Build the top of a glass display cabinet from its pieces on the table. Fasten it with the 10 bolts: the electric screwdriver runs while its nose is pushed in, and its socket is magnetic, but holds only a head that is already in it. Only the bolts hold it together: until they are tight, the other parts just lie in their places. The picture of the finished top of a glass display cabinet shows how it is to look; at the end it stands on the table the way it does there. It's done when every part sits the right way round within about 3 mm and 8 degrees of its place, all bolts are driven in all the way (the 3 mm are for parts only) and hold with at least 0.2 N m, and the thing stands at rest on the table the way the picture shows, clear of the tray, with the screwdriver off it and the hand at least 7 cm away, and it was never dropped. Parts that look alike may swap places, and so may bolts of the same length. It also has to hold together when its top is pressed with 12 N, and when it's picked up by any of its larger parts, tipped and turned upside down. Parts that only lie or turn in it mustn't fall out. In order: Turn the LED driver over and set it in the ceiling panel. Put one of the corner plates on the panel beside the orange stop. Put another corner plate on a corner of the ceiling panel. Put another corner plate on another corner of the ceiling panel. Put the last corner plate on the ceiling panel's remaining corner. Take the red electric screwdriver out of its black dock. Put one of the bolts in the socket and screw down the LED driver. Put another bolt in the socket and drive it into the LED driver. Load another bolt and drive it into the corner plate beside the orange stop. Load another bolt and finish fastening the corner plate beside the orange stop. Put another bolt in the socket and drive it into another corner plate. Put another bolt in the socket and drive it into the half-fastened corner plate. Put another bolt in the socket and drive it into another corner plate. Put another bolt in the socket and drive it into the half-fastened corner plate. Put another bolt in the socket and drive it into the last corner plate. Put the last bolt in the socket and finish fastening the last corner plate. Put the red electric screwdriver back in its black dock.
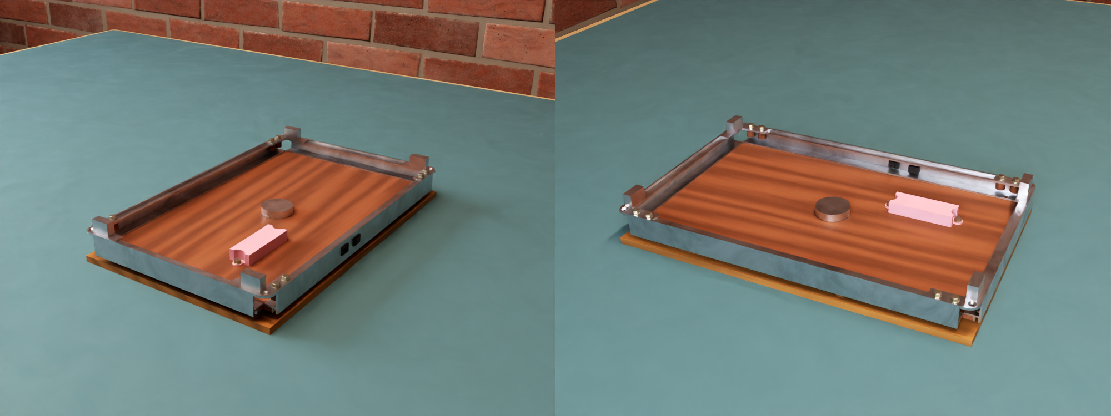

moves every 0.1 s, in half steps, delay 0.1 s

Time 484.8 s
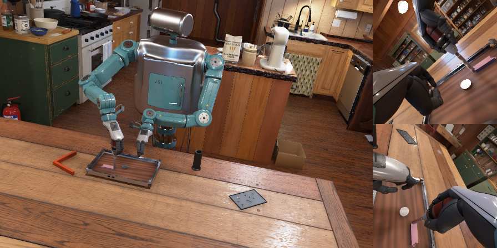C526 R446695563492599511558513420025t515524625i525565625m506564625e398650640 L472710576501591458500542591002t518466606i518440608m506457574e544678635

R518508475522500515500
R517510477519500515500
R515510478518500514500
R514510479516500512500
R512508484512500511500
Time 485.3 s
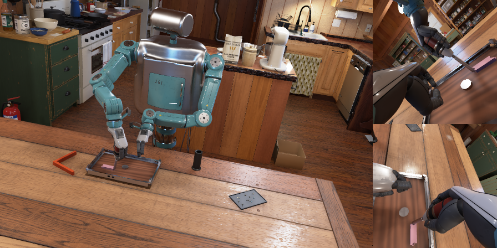C526 R450697557478593531554538425025t515524625i525565625m506564625e419641625 L472710576501591458500542591002t518466606i518440608m506457574e544678635

R509506486510500508500
R505502490504500504500
R505498493501500501500
R503494494
R502490496
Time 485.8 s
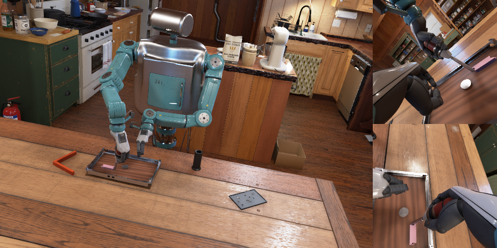C526 R451697555474590536552544427025t515525625i525565625m506564625e427637622 L472710576501591458500542591002t518466606i518440608m506457574e544678635

R501486499
R500484500
R500488500
hold
hold
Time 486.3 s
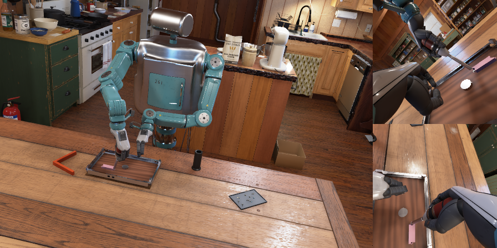C526 R452695555474590535553543427025t515525625i525565625m506564625e427636622 L472710576501591458500542591002t518466606i518440608m506457574e544678635

hold
hold
hold
hold
hold
hold
hold
hold
Rt504535486
Rm499485493
hold
hold
Ri497484494
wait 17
Ri497483494
hold
hold
hold
Rt503534487
hold
hold
hold
hold
hold
hold
hold
hold
hold
hold
hold
hold
hold
Ri497483494
hold
Rm501485494
hold
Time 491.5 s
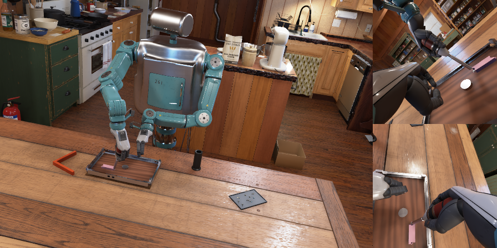C526 R452695555474590535553543427025t515525625i524565625m505564625e427636622 L472710576501591458500542591002t518466606i518440608m506457574e544678635

hold
Rm499485494
hold
Rm498486494
Ri497484494
hold
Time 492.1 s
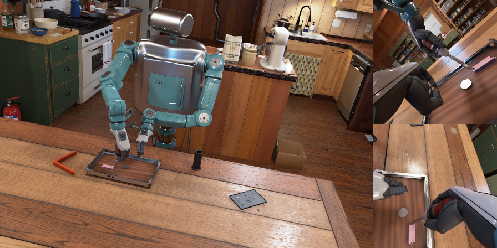C526 R452695555474590535553543427025t515525624i524565625m506565626e427636622 L472710576501591458500542591002t518466606i518440608m506457574e544678635

Rm500485493
Ri498483494
hold
hold
Rm499485494
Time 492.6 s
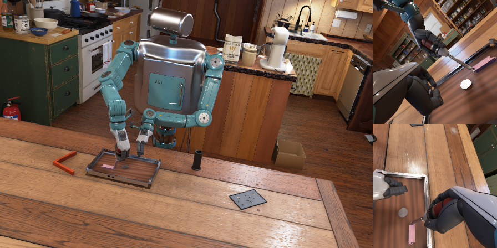C526 R452695555474590535553543427025t515525625i524565625m507565625e427636622 L472710576501591458500542591002t518466606i518440608m506457574e544678635

hold
hold
hold
hold
hold
hold
Rt503533487
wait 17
Ri497484494
hold
hold
Rt504534487
hold
hold
hold
hold
hold
hold
hold
hold
hold
hold
hold
hold
Rm498485493
hold
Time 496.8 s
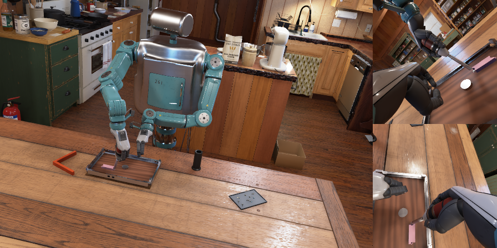C526 R452695555474590535553543427025t516525625i524565625m507565626e427636622 L472710576501591458500542591002t518466606i518440608m506457574e544678635

hold
Rm500485493
hold
hold
hold
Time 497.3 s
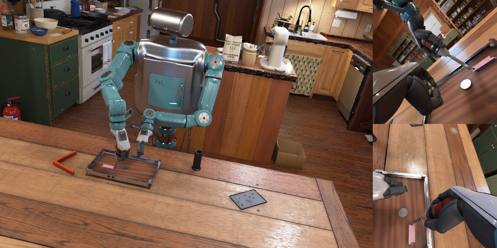C526 R452695555474590535553543427025t516524625i524565625m507564625e427636622 L472710576501591458500542591002t518466606i518440608m506457574e544678635

hold
hold
hold
hold
hold
hold
hold
hold
Rt503535487
hold
hold
hold
hold
hold
hold
hold
hold
Rt502535487
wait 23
Rt503535487
hold
hold
hold
hold
hold
hold
hold
hold
hold
hold
hold
hold
hold
hold
hold
hold
hold
hold
hold
hold
hold
hold
Ri498484495
hold
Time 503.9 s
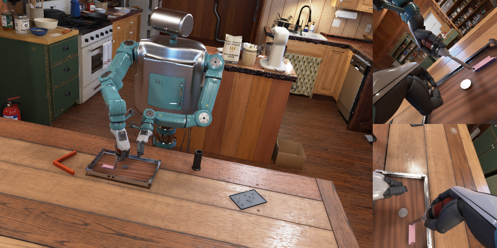C526 R452695555474590535553543427025t515525625i524565625m507565625e427636622 L472710576501591458500542591002t518466606i518440608m506457574e544678635

R504488502 L504492499500498500500
R510464505499500499500 L513476496
R519444512496498498500t503534487m499485494 L527466491503494503500
R533436521493496495500 L552470483504490507500
R548434532493496493500 L574482474505486509500e554498491
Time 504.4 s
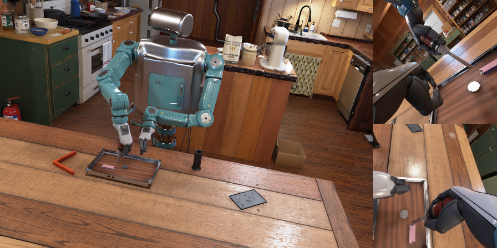C526 R455687557475591533554541426025t515525625i525565625m507565625e424635622 L476705574501591459496541591002t518466606i518440608m506457574e546678634

R560434540492496491500i497485495 L589492468507484510500
R568436546489494491500t503533488 L597494464508480512500
R570438547488494489500e484498503 L600492464509480513500
R570438547489494488500 L601486463509480513500
R573438545489492488500m499486494 L601484463508480512500e564488496
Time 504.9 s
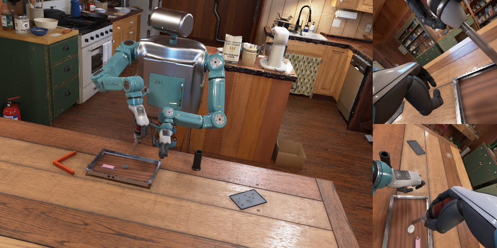C526 R473669568483596521561527426025t515525625i524565625m507565626e417636624 L503702565496594467476532592002t518466606i518440608m506457574e566677634

R574438546489492491500 L601484463508480512500
R571438549489494491500 L602482464508480512500
R567438550489494488500t504533488 L602484467506480513500e558482504
R567440547489494488500 L601488468505480512500
R564442541489494491500 L601492468507482510500
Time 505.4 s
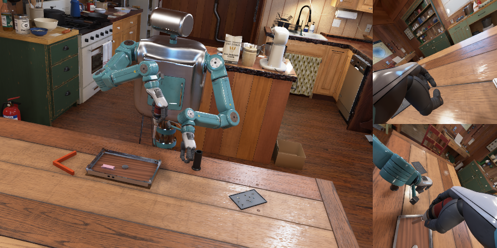C526 R492653581491599509567513427025t516525625i524565625m507565626e421634622 L529698556491595471456522587002t518466606i518440608m506457574e582673635

R556446535490494492500 L602500473507484510500
R548452532493496493500 L604506478507484510500e559476517
R540460529495496494500e517478492 L604512481504484510500
R531470523496496496500e509474495 L606516486504486510500
R516484512497498497500 L604520487504488507500
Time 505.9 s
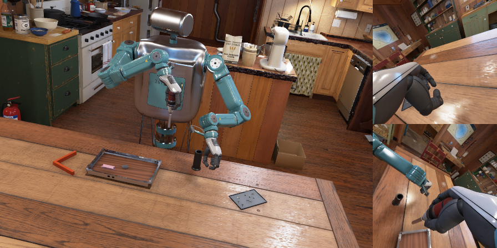C526 R504643588496600503571505429025t516525625i524565625m506564625e426629620 L554700550486596475444513582002t518466606i518440608m506457574e594668638

L604524490504488507500
L602530491504488507500
L601534492504488507500
L601538492501488507500
L599544494501490507500e526484514
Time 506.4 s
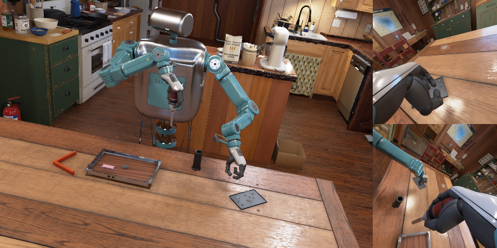C526 R505642589497600502571503430025t516525625i524565625m506564625e427628620 L584709548481595476434505575002t518466606i518440608m506457574e606662646

L595546495503490506500
L588546496503492506500
L581544497501492504500
L574538498500494503500
L561532499500494503500
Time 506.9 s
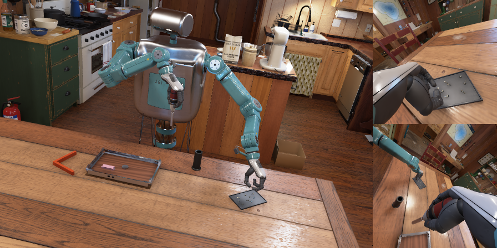C526 R505642589497600502571503430025t516525625i524565625m506564625e427628620 L605720547478595477429500570002t518466606i518440608m506457574e609660647

L545522499501496501500
L523510501
hold
hold
hold
hold
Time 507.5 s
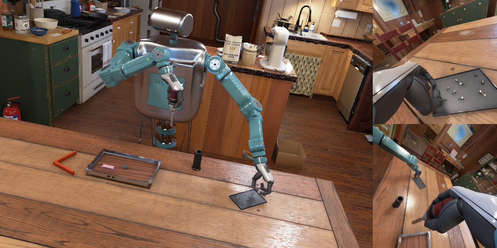C526 R505642589497600502571503430025t516525625i524565625m506564625e427628620 L612723547477595477427499569002t518466606i518440608m506457574e609660646

hold
Rt503533488
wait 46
L497498500500510500500
L492492497501528499500
L488490495501544499500
L488494495500550500500
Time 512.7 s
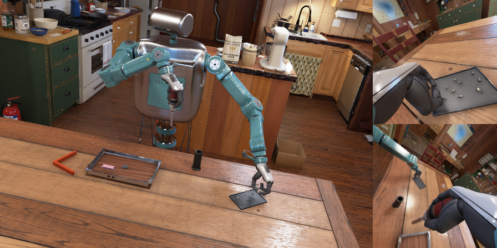C526 R505642589497600502571503430025t516525625i524565625m506564625e427628620 L611723547476595480434499575002t518466606i518440608m506457574e610658646

L490502495499548501500
L493506495500544503500
L493506495500532503500
L493504498499516501500
hold
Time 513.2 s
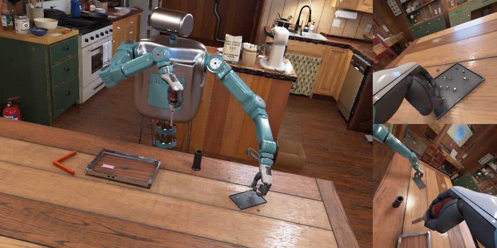C526 R505642589497600502571503430025t516525625i524565625m506564626e427628620 L609723546469595491468499595002t518466606i518440608m506457574e611654641

hold
hold
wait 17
Rt502533487
Ri497484494
hold
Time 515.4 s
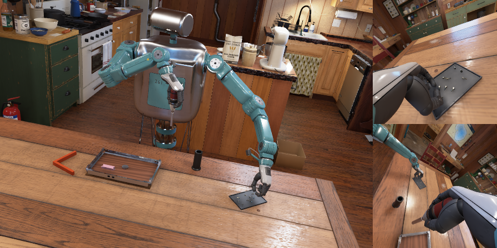C526 R505642589497600502571503430025t515525624i524565625m506565626e427628620 L608723546468594491470499595002t518466606i518440608m506457574e611654641

hold
Rt503534487m499485494
hold
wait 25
L499492501500502500500
L489472502500508500500
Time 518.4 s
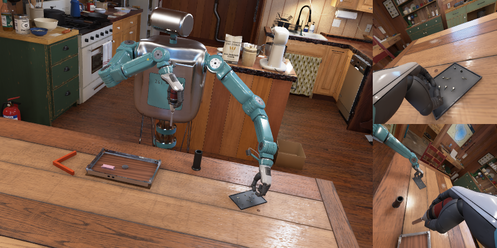C526 R505642589497600502571503430025t515525624i524565625m506564626e427628620 L608723546468594491470499595002t518466606i518440608m506457574e611654641

L476456506500518500500
L456452510501534499500
L437454514503548500500
L420460519503562500500
L411468527501572501500
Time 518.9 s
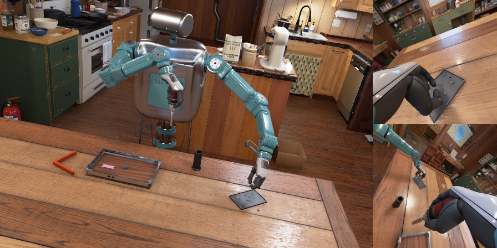C526 R505642589497600502571503430025t515525624i524565625m506564626e427628620 L599714548468595499492498600002t518466606i518440608m506457574e614650642

L404476531501578501500
L402484535503578503500
L402492538503578503500
L403500539501574501500e462508458
L402510540500570503500
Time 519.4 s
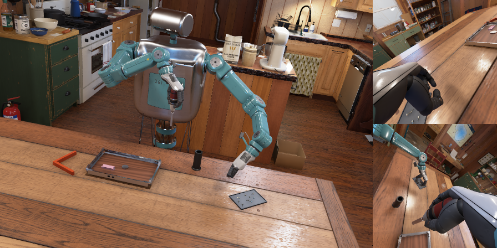C526 R505642589497600502571503430025t515525624i524565625m506564626e427628620 L576708558474594521556497582002t518466606i518440608m506457574e608652636

L403518542500566503500
L404524540501558501500
L412526539500552500500
L422528536499544501500
L433526531499538501500
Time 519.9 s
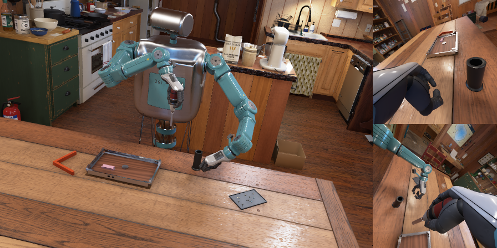C526 R505642589497600502571503430025t515525624i524565625m506564626e427628620 L549714570490594532594498535002t518466606i518440608m506457574e594657626

L445522526501530501500
L459518521500522500500
L478510512500512500500
hold
hold
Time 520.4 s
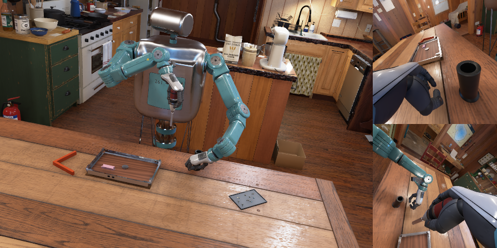C526 R505642589497600502571503430025t515525624i524565625m506564626e427628620 L539718575497594533599499515002t518466606i518440608m506457574e588660623

hold
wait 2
B502505500
B505514500
L501500499 B508525500
B512536500
